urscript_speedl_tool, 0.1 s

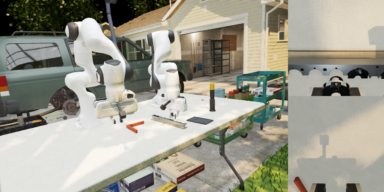R -148 286 930, -4 99 13, -92 1 -39, 24. L 167 373 1262, 1 100 0, -62 0 79, 30. Camera 447, -1 19 98, 100 8 0

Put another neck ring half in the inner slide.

speedl(in_tool([0.014, 0.014, 0.002, 0.00, 0.00, 0.00]), a=5) # right
rq_move(178) # right
speedl(in_tool([-0.006, -0.003, 0.016, 0.00, 0.00, 0.00]), a=5) # left
rq_move(177) # left
